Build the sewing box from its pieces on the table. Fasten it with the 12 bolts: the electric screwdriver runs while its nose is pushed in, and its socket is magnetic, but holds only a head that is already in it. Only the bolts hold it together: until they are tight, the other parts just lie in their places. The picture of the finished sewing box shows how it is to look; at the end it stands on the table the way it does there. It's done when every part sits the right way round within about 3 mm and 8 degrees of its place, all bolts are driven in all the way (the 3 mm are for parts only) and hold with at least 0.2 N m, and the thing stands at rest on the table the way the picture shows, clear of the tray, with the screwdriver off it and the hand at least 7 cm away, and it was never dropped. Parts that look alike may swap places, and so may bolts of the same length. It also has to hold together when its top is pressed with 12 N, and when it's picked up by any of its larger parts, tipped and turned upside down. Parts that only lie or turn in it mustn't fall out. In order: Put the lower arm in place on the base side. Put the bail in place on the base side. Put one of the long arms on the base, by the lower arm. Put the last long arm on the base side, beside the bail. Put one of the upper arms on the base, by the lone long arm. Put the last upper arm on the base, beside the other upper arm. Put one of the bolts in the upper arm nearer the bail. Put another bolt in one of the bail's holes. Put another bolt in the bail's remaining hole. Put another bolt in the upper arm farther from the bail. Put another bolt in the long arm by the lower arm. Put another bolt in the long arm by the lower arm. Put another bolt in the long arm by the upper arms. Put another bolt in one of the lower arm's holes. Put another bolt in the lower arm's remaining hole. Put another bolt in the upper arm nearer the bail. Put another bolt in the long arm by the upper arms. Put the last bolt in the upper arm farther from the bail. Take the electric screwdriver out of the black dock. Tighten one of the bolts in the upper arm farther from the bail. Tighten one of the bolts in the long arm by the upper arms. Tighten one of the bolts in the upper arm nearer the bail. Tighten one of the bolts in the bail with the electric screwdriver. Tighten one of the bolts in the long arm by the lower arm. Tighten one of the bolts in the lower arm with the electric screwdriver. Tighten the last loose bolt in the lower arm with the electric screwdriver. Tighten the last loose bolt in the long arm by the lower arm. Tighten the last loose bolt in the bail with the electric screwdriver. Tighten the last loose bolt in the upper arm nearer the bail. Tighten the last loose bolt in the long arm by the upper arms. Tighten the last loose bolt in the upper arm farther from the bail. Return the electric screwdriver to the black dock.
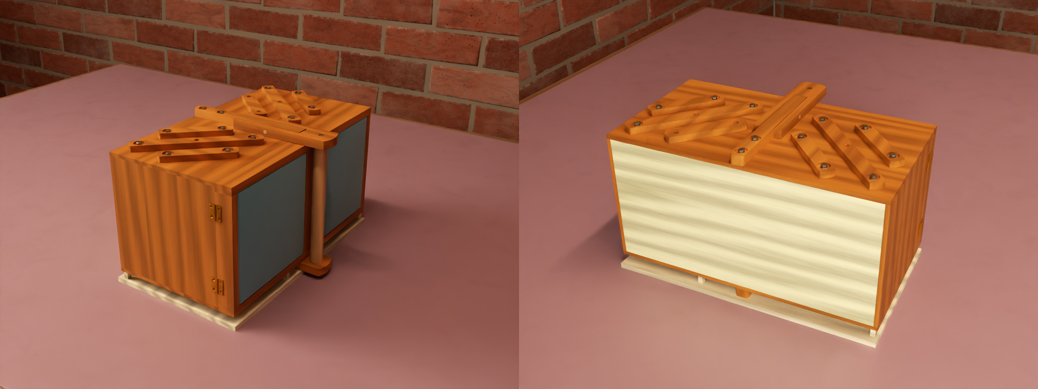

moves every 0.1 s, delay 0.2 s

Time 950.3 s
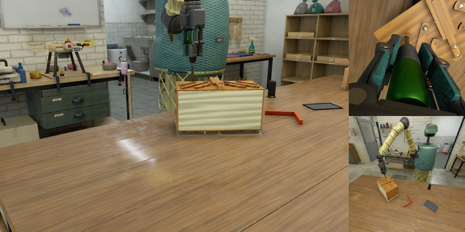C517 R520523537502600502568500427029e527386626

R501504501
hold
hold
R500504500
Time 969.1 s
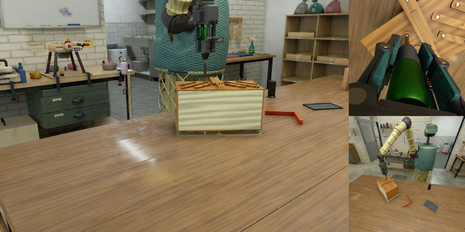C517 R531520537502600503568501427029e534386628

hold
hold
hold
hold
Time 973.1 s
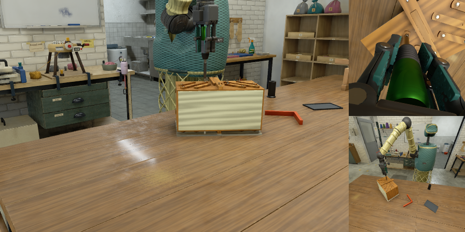C517 R531520537502600503568501427029e534386628

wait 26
R501499501
R501501502
R502504503
R502505502
R501505501
R500504501
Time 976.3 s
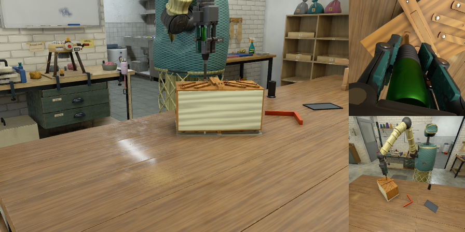C517 R532521537502600503568501427029e534386628

R500505501
hold
hold
hold
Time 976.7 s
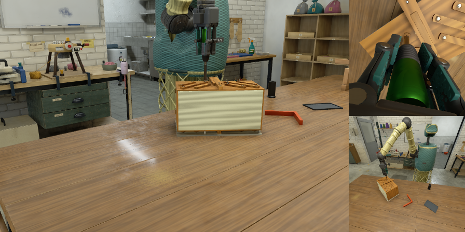C517 R532522537502600502568500427029e535386628

R501503501
hold
R501504501
hold
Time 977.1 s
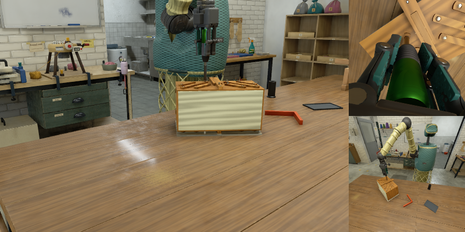C517 R532522537502600503568501427029e535386627

hold
R500504501
hold
hold
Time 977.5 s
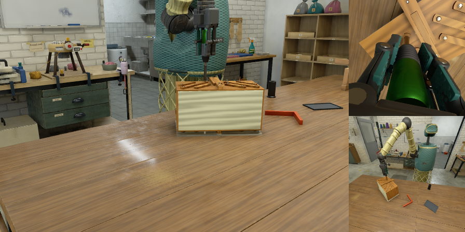C517 R532523537502600503568501427029e535386627

hold
R501504501
hold
R500504501
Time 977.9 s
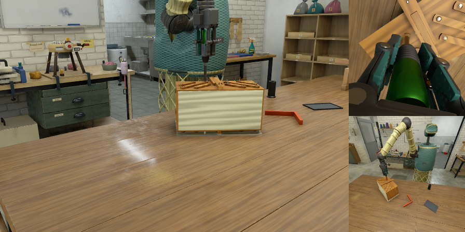C517 R532523537502600502568500427029e535386627

R500504501
hold
R501505501
hold
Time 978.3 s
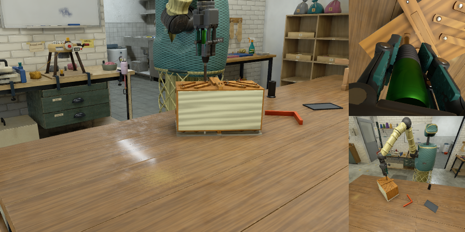C517 R532523537502600502568500427029e535386627

hold
hold
hold
R500504501
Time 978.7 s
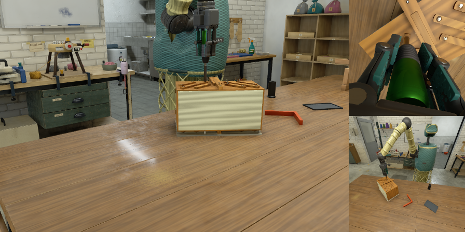C517 R532523538502600502568501427029e535387627

hold
R500505501
hold
hold
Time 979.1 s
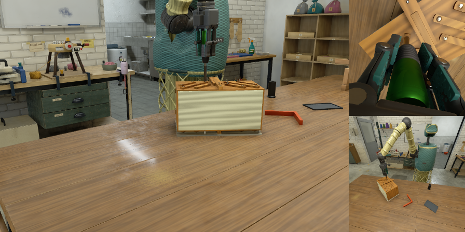C517 R532523538502600502568500427029e535387627

hold
hold
hold
hold
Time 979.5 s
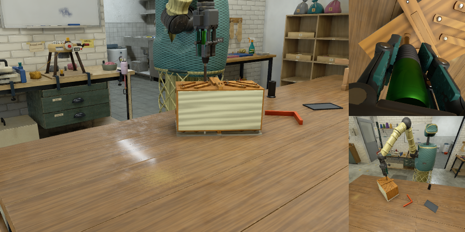C517 R532523538502600502568500427029e535387627

R501505501
hold
hold
hold
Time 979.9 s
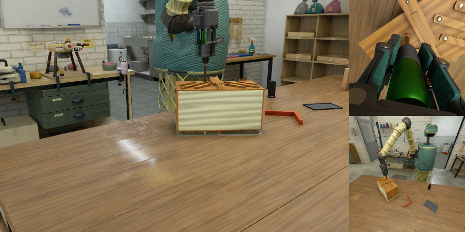C517 R532524538502600502568500427029e535387627

hold
hold
hold
R500505501
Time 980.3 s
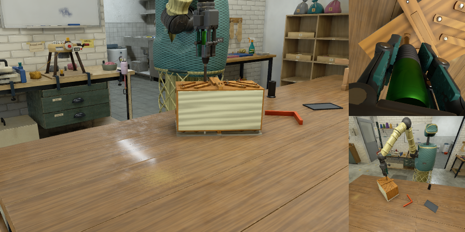C517 R532524538502600502568501427029e535387627

hold
hold
hold
hold
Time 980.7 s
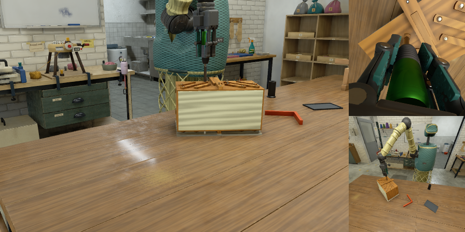C517 R532524538502600502568500427029e535387627

hold
hold
R501505501
hold
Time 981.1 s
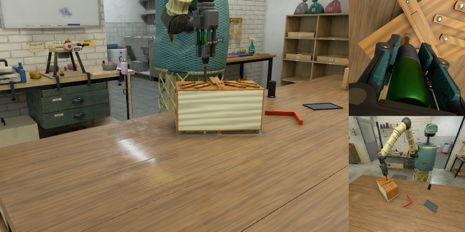C517 R532524538502600502568500427029e535387627

hold
hold
R500505501
hold
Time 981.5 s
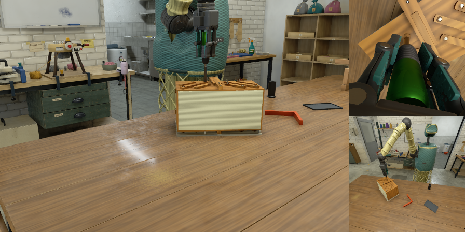C517 R532524538502600502568501427029e535387627

hold
hold
hold
hold
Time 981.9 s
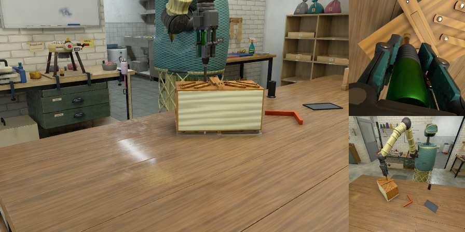C517 R532524538502600502568500427029e535387626

R500505501
hold
hold
hold
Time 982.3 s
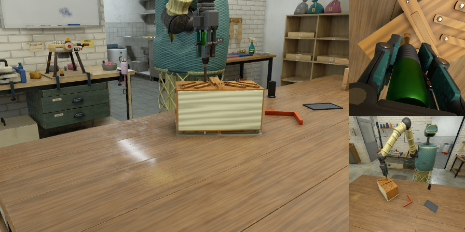C517 R532524538502600502568500427029e535387626

hold
R501505501
hold
hold
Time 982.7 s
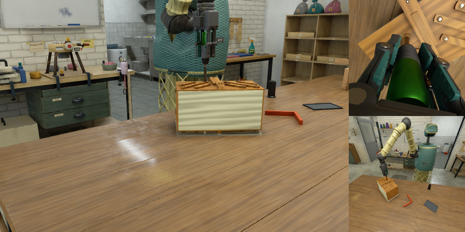C517 R532524538502600502568500427029e535387626

R500503501
R500495501
R501486500
R504483497
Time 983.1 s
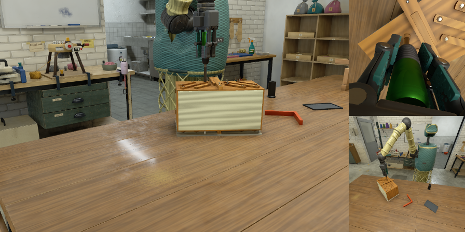C517 R532524538502600502568501427029e535387626

R506481491
R511489480
R515498470
R518502466
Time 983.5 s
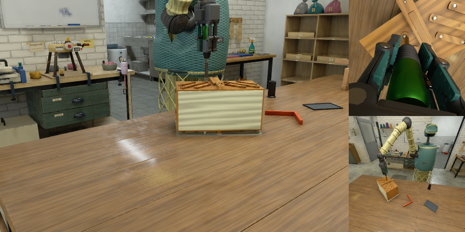C517 R533518536502600503568501427029e535386629

R517500469
R513498477
R508498486
R504498493
